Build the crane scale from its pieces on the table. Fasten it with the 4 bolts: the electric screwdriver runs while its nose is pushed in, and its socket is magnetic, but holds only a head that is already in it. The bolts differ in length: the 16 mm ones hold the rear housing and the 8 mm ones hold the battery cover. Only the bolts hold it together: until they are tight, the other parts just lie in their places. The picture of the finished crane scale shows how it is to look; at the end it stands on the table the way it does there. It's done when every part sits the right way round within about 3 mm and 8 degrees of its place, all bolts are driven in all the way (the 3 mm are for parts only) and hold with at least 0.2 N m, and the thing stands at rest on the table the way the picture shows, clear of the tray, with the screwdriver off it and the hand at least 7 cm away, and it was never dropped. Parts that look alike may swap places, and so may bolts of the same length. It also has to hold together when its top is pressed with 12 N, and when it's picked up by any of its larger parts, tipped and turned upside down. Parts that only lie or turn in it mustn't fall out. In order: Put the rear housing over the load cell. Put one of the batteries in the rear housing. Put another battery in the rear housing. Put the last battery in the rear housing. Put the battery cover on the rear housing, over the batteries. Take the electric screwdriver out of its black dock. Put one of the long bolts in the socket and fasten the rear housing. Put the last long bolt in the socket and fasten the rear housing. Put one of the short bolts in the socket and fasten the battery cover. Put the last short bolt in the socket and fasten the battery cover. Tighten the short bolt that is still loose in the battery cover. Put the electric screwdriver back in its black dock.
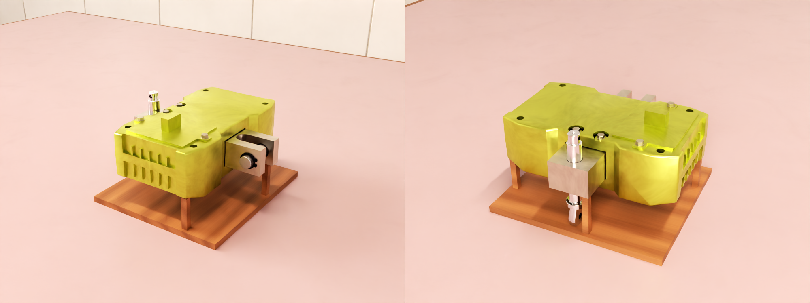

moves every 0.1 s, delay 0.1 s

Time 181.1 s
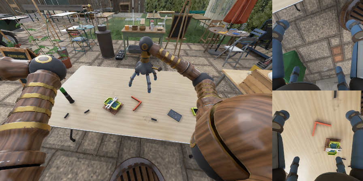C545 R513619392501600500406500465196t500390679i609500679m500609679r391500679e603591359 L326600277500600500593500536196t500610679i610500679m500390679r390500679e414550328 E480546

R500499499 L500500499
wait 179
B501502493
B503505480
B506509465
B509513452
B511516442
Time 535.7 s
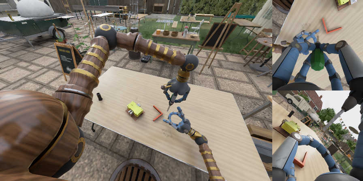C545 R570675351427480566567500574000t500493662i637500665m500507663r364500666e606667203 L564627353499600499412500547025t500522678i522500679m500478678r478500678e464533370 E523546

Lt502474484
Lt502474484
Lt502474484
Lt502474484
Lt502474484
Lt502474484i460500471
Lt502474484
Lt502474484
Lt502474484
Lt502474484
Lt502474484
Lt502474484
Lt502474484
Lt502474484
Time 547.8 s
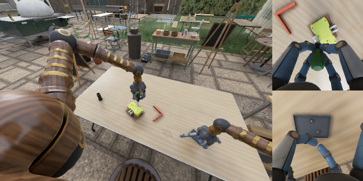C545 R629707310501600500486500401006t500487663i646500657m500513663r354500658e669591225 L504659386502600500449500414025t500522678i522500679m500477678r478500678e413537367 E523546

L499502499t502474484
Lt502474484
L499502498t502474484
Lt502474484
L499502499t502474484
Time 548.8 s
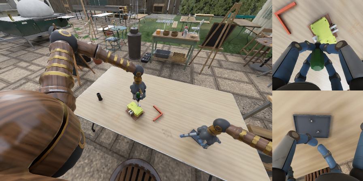C545 R629707310501600500486500401006t500487663i646500657m500513663r354500658e669591225 L504660386501600500449500414025t500522678i522500679m500477678r478500678e413538367 E523546

L499502499t502474484
Lt502474484
Lt502474484i460501471
L499502499t502474484
Lt502474484
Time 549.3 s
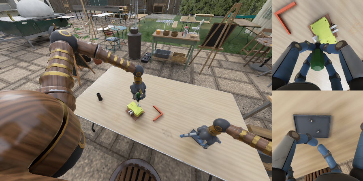C545 R629707310501600500486500401006t500487663i646500657m500513663r354500658e669591225 L504660386502600500449500414025t500522678i522500679m500477678r478500678e413538367 E523546

Lt502474484
Lt502474484
Lt502474484
Lt502474484
Lt502474484
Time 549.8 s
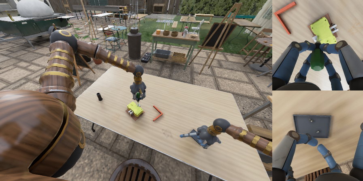C545 R629707310501600500486500401006t500487663i646500657m500513663r354500658e669591225 L504660386501600500449500414025t500522678i522500679m500477678r478500678e413538367 E523546

Lt502474484
Lt502474484
Lt502474484
Lt502474484
Lt502474484
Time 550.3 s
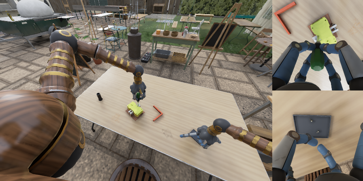C545 R629707310501600500486500401006t500487663i646500657m500513663r354500658e669591225 L504660386501600500449500414025t500522678i522500679m500477678r478500678e413538367 E523546

Lt502474484
Lt502474484
Lt502474484
Lt502474484
Lt502474484
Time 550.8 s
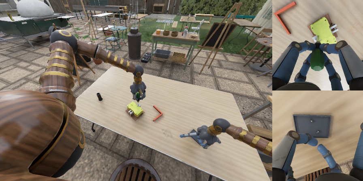C545 R629707310501600500486500401006t500487663i646500657m500513663r354500658e669591225 L504660386501600500449500414025t500522678i522500679m500477678r478500678e413538367 E523546

Lt502474484
Lt502474484
Lt502474484
Lt502474484
Lt502474484
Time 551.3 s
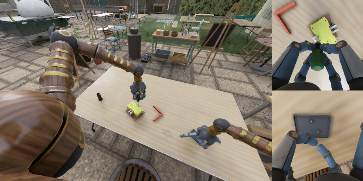C545 R629707310501600500486500401006t500487663i646500657m500513663r354500658e669591225 L504660386502600500449500414025t500522678i522500679m500477678r478500678e413538367 E523546

Lt502474484
Lt502474484
Lt502474484
Lt502474484
Lt502474484
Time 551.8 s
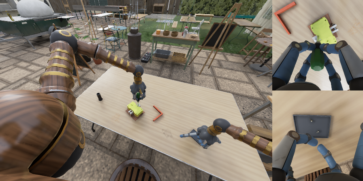C545 R629707310501600500486500401006t500487663i646500657m500513663r354500658e669591225 L504660386502600500449500414025t500522678i522500679m500477678r478500678e413538367 E523546

Lt502474484
Lt502474484
Lt502474484
Lt502474484
Lt502474484
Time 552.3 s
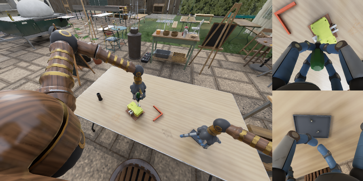C545 R629707310501600500486500401006t500487663i646500657m500513663r354500658e669591225 L504660386502600500449500414025t500522678i522500679m500477678r478500678e413538367 E523546

Lt502474484
Lt502474484
Lt502474484
Lt502474484
Lt502474484
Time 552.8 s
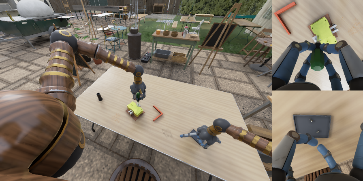C545 R629707310501600500486500401006t500487663i646500657m500513663r354500658e669591225 L504660386502600500449500414025t500522678i522500679m500477678r478500678e413538367 E523546

L498502499t502474484
Lt502474484
Lt502474484i460500472
Lt502474484r539499472
L498502499t502474484
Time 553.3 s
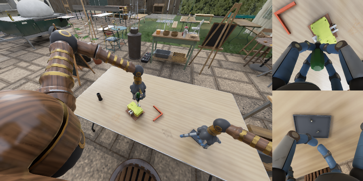C545 R629707310501600500486500401006t500487663i646500657m500513663r354500658e669591225 L504660386502600500449500414025t500522678i522500679m500477678r478500678e413538367 E523546

Lt502474484
L499502499t502474484
L499503499t502474484
Lt502474484
Lt502474484
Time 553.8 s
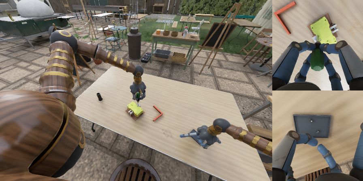C545 R629707310501600500486500401006t500487663i646500657m500513663r354500658e669591225 L504660386502600500449500414025t500522678i522500679m500477678r478500678e413538367 E523546

Lt502474484
Lt502474484
Lt502474484
L499503498t502474484
Lt502474484
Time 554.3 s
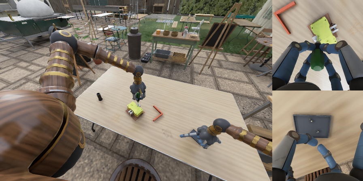C545 R629707310501600500486500401006t500487663i646500657m500513663r354500658e669591225 L503660386502600500449500414025t500522678i522500679m500477678r478500678e413538367 E523546

Lt502474484
Lt502474484
Lt502474484
Lt502474484
Lt502474484
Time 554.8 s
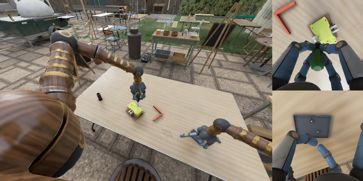C545 R629707310501600500486500401006t500487663i646500657m500513663r354500658e669591225 L504661386502600500449500414025t500522678i522500679m500477678r478500678e413539367 E523546

L499503499t502474484
Lt502474484
Lt502474484
Lt502474484
Lt502474484e504501501
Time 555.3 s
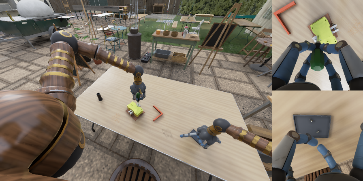C545 R629707310501600500486500401006t500487663i646500657m500513663r354500658e669591225 L504661386502600500449500414025t500522678i522500679m500477678r478500678e413539367 E523546

Lt502474484
Lt502474484
Lt502474484i462505472m506537474r541495471
L498503499t501475484i464509473m511537474r542492471
Lt501475484i465507474
